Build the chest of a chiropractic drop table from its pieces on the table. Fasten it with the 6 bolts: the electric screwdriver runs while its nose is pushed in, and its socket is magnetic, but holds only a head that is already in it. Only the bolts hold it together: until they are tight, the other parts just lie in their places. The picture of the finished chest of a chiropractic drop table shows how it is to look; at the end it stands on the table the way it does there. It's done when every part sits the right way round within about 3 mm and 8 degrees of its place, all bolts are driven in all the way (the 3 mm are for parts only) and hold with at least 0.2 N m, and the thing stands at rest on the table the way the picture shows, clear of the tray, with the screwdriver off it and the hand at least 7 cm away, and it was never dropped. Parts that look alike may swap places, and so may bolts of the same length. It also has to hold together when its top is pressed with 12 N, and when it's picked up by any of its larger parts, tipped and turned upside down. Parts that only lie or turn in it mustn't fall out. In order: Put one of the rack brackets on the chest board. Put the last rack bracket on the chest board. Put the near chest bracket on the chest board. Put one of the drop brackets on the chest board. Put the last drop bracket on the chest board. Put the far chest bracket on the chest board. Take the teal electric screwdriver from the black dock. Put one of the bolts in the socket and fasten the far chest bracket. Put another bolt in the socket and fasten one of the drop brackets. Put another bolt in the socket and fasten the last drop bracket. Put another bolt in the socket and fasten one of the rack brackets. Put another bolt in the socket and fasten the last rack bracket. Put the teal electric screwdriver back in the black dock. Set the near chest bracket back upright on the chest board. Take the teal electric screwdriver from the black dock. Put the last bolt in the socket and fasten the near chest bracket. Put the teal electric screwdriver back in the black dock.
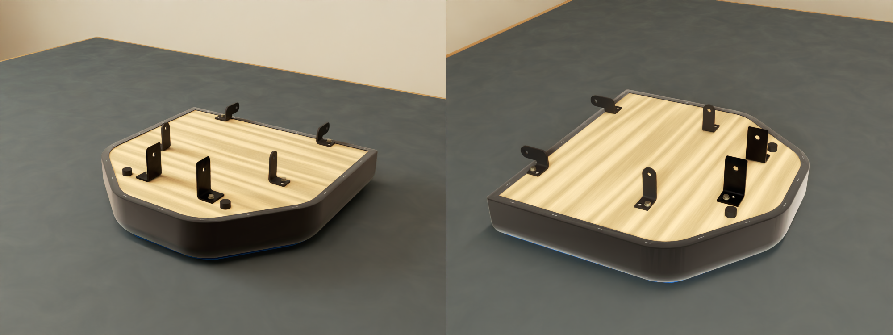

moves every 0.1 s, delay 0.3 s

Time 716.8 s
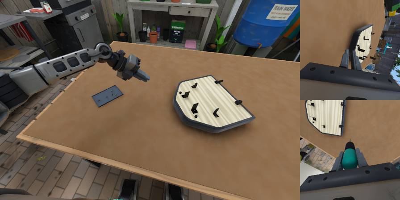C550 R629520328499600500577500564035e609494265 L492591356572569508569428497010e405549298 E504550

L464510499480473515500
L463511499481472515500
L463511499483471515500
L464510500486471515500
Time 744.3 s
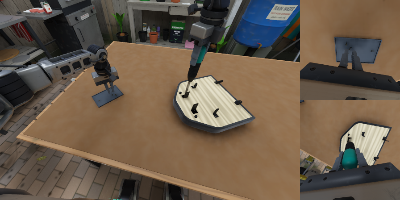C550 R542561346499600500577500564035e586499289 L445616361500600500413500451013e410551300 E504550

hold
hold
hold
hold
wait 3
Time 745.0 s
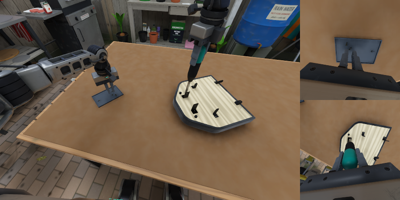C550 R542561346499600500577500564035e586499289 L446616361500600500413500451013e410551300 E504550

hold
hold
hold
hold
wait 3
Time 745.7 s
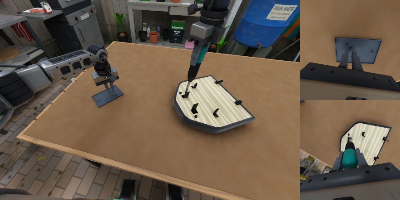C550 R542561346499600500577500564035e586499289 L446616361500600500413500451013e410551300 E504550

hold
hold
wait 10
R500499499
hold
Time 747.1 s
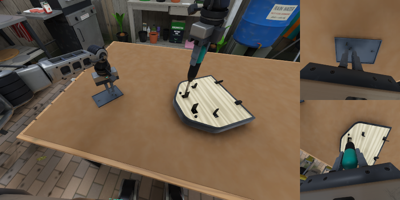C550 R542561346499600500577500564035e586499289 L446616361500600500413500451013e410551300 E504550

hold
hold
hold
hold
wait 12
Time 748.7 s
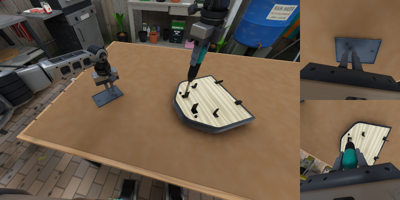C550 R542561346499600500577500564035e587499289 L446616361500600500413500451013e410551300 E504550

hold
hold
hold
hold
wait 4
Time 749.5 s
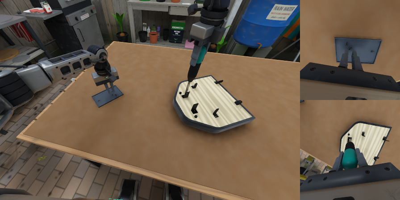C550 R542561346499600500577500564035e587499289 L446616361500600500413500451013e410551300 E504550

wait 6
R500500500
R500501501
R500502501
R500503500
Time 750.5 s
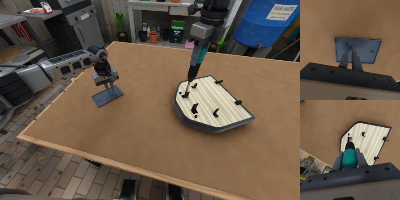C550 R542561346499600500577500564035e587500289 L446616361500600500413500451013e410551300 E504550

R501503500
R501503500
R500502500
R500502500
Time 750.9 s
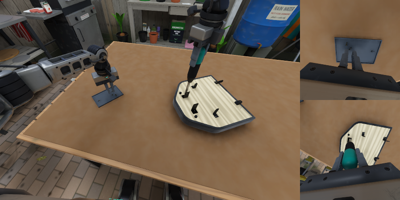C550 R542563346499600500577500564035e587500290 L446616361500600500413500451013e410551300 E504550

hold
R501500500
hold
hold
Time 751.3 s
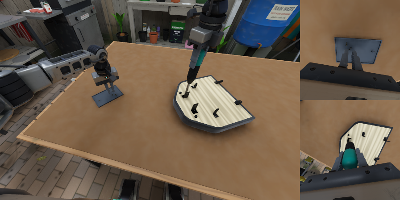C550 R542564346499600500577500564035e587501290 L446616361500600500413500451013e410551300 E504550

hold
hold
hold
hold
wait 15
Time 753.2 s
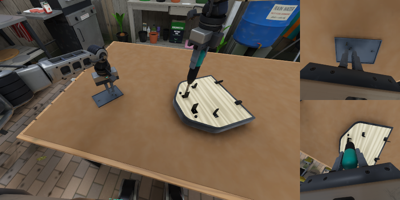C550 R542565346499600500577500564035e587501290 L446616361500600500413500451013e410551300 E504550

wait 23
R499500500
R499503500
R500505500
R500507500
R501507500
R500506500
R500506500
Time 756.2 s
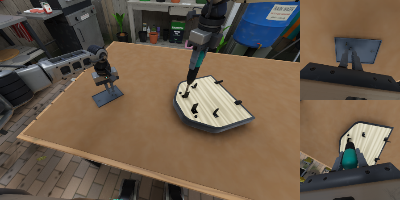C550 R542566347499600500577500564035e587501290 L446616362500600500413500451013e410551300 E504550

hold
hold
hold
hold
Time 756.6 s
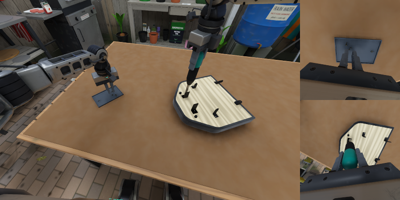C550 R542566347499600500577500564035e587502290 L446616362500600500413500451013e410551300 E504550

R500506500
hold
hold
hold
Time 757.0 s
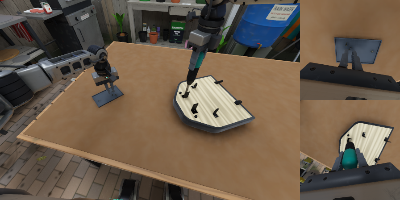C550 R542566347499600500577500564035e587502290 L446616361500600500413500451013e410551300 E504550

hold
hold
hold
hold
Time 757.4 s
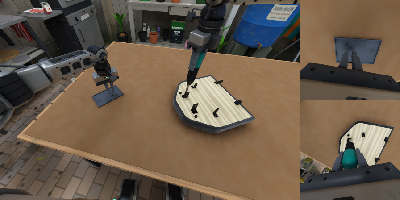C550 R542566347500600500577500564035e587502290 L446616362500600500413500451013e410551300 E504550

hold
R500506500
hold
hold
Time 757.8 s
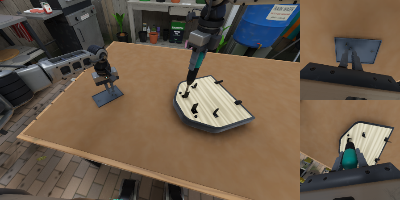C550 R542566347500600500577500564035e587502290 L446616362500600500413500451013e410551300 E504550

R501506500
hold
hold
hold
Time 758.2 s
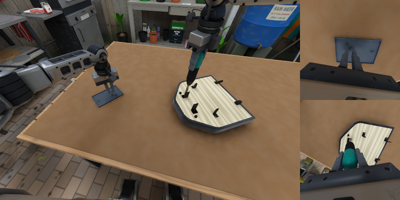C550 R542567347499600500577500564035e587502291 L446616362500600500413500451013e410551300 E504550

hold
hold
hold
hold
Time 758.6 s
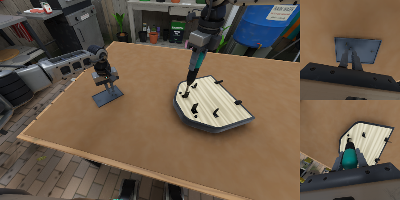C550 R542567347499600500577500564035e587502290 L446616362500600500413500451013e410551300 E504550

R501506500
hold
hold
hold
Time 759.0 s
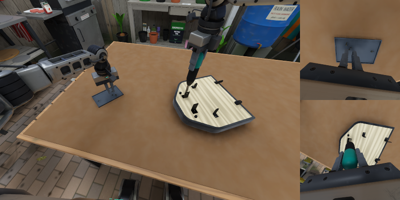C550 R542567347499600500577500564035e587502290 L446616362500600500413500451013e410551300 E504550

hold
hold
hold
hold
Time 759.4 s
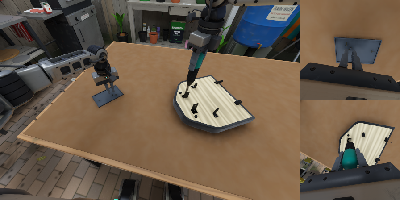C550 R542567347499600500577501564035e587502290 L446616362500600500413500451013e410551300 E504550

hold
hold
hold
hold
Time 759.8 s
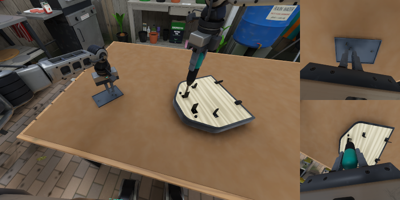C550 R542567347499600500577500564035e587502290 L446616362500600500413500451013e410551300 E504550

hold
hold
hold
hold
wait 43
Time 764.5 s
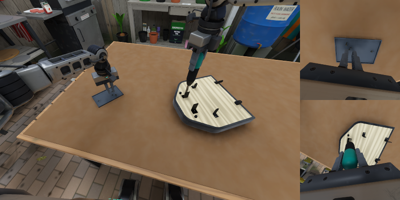C550 R542567347499600500577500564035e587502290 L446616362500600500413500451013e410551300 E504550

hold
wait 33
R500505500 L500500500500499500500
R500504500 L500501500500497500500
R500502500 L500502500500494500504
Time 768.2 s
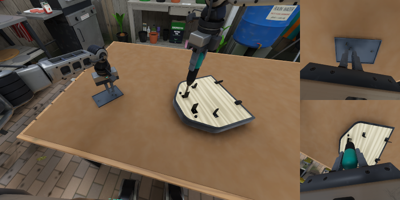C550 R542567347499600500577501564035e587502290 L446616362500600500413500451013e410551300 E504550

R500500500 L500504500500490500500
R500497500 L500504500500487500500
R500493500 L499505500500485500500
R500489500 L499505500500484500500
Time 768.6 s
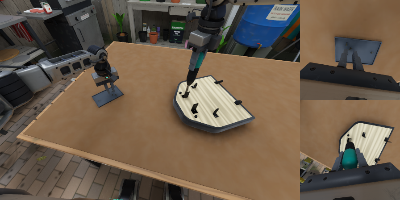C550 R542566347499600500577500564035e587502290 L446617361500600500417500444017e409551300 E504550

R499484500 L500505500500485500500
R499485500 L500505500500488500503
R500487500e497492497 L500507500500492500500
R500489500 L500507500500496500496
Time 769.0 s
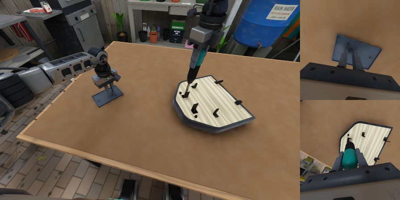C550 R542563346499600500577501564035e587501290 L445618361500600500431500428017e410552299 E504550

R499492500 L500505499
R499494500 L500503500
R500497500
L499501500
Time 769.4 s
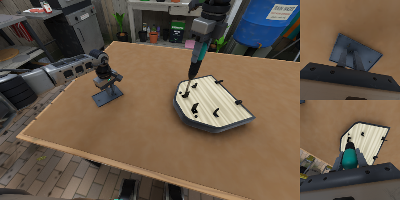C550 R542558347499600500577500564035e586498289 L445621361500600500438500421016e411554299 E504550

L499501500500500500485
hold
L500502500
hold
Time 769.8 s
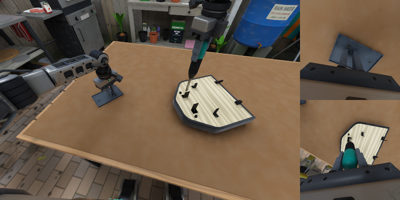C550 R542557347499600500577500564035e585498289 L445621361500600500438500421000e410554299 E504550

hold
hold
hold
hold
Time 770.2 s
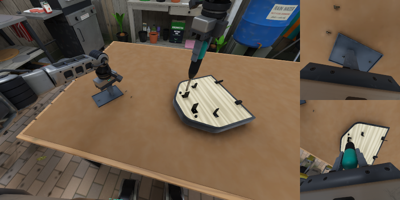C550 R542557347499600500577500564035e586498289 L445621361500600500438500421000e411554299 E504550

hold
hold
L499501499
L498501497
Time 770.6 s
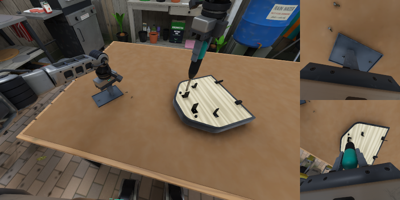C550 R542557347499600500577500564035e586498289 L445621361500600500438500421000e411554299 E504550

L497500495
L496500493
L496500494
L497500496500500500516
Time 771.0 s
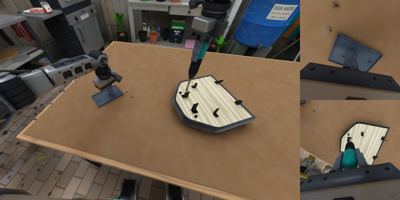C550 R542557347499600500577500564035e586498289 L445621360500600500438500421000e409554298 E504550

hold
hold
hold
hold
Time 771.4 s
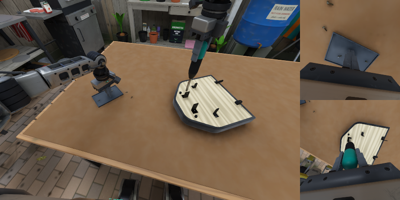C550 R542557347499600500577500564035e586498289 L443621358500600500438500421016e407554297 E504550

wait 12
L500499500
L500496500500500500503
L500492500500503500503
L500488500500508500492
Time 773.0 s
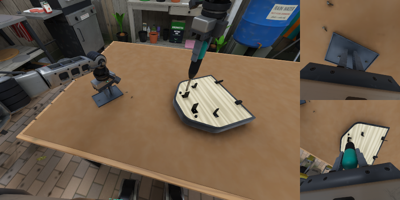C550 R542557347499600500577500564035e586498289 L443621358500600500438500421016e407554297 E504550

L500486501500516500500
L501485501500523500500
L501485502500528500500
L501485502500532500500
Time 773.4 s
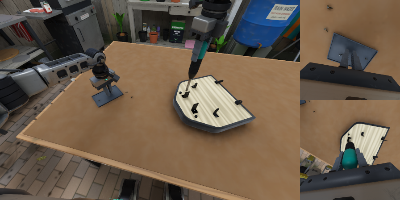C550 R542557347499600500577500564035e586498289 L444616359500600500429500430011e406552298 E504550

L501489502500532500500
L501495502500530500503
L501502501500524500500
L501509502500517500496
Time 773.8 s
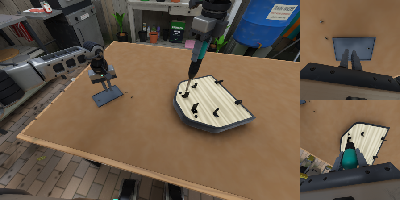C550 R542557347499600500577500564035e586498289 L444610360500600500405500469011e406548298 E504550

L500513501500510500500
L500513500500504500500
L500509500
L500504500
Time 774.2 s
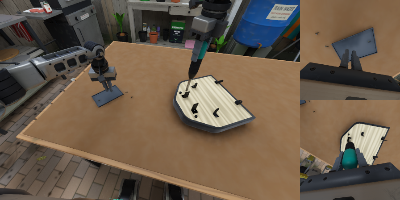C550 R542557347499600500577500564035e586498289 L444613360500600500400500496010e407549299 E504550

hold
hold
hold
hold
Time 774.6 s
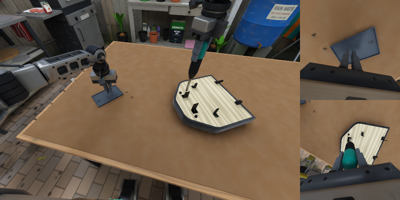C550 R542557347499600500577500564035e586498289 L444616360500600500400500496010e408550299 E504550

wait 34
L500500500500497500500
L500499500500492500500
L500498500500484500500
L499496501500476500500
L499496501500469500500
L500496502500465500500
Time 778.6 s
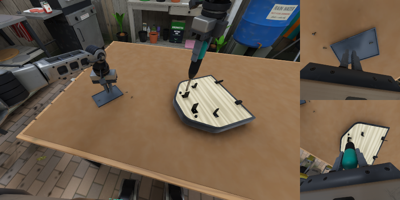C550 R542557347499600500577500564035e586498289 L444615360500600500401500488010e408550299 E504550

L500496502500463500500
L500495502500462500500
L500495502500462500500
L500496502500462500500
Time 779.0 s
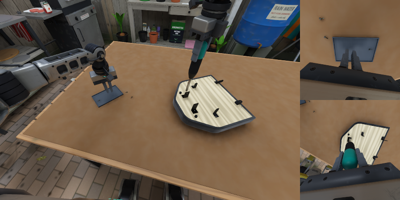C550 R542557347499600500577500564035e586498289 L444614361500600500418500443010e408550299 E504550

L499496502500462500500
L499496501500462500500
L500496501500462500500
L500496502500462500500
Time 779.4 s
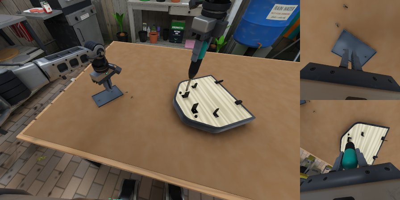C550 R542557347499600500577500564035e586498289 L444612362500600500462500408010e409550299 E504550

L500497503500462500500
L500497502500462500500
L500497501500462500500
L500497501500462500500
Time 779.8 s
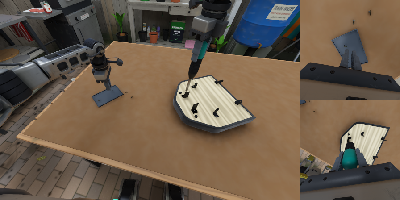C550 R542557347499600500577500564035e586498289 L444610363500600500519500402010e409550300 E504550

L500497502500462500500
L500497502500463501500
L500499501500464501500
L500502501500466500500
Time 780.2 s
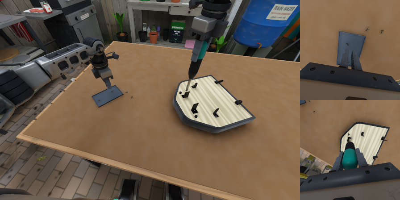C550 R542557347499600500577500564035e586498289 L444609364500600500569500428010e410551300 E504550

L500509500500473500500
L500514500500481500500
L500515500501489500500
L500513500501495500500
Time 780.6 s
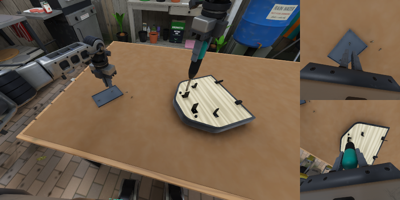C550 R542557347499600500577500564035e586498289 L444609364500600500596500472010e411552300 E504550

L500508500500499500500
L500503500
hold
hold
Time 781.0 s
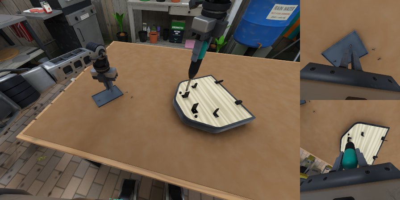C550 R542557347499600500577500564035e586498289 L444615364500600500599500486010e412554300 E504550

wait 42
L500502501500501500500
L499505501500502500500
L499508501500502500500
L499510500500502500500
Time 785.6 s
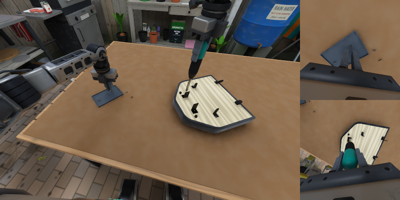C550 R542557347499600500577500564035e586498289 L444616364500600500599500486010e412555300 E504550

L500510500
L501508500500501500500
L501505500
hold
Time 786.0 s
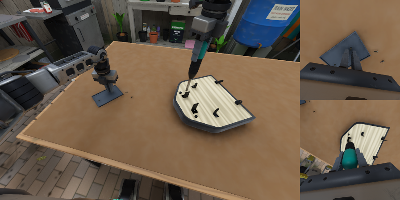C550 R542557347499600500577500564035e586498289 L444619365500600500599500483010e414556300 E504550

L500501500500500500490
hold
hold
hold
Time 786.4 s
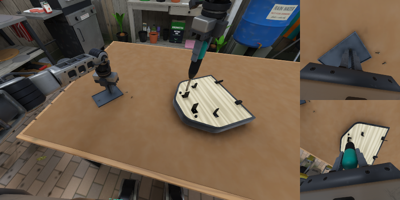C550 R542557347499600500577500564035e586498289 L444621365500600500598500482010e414556300 E504550

hold
hold
hold
hold
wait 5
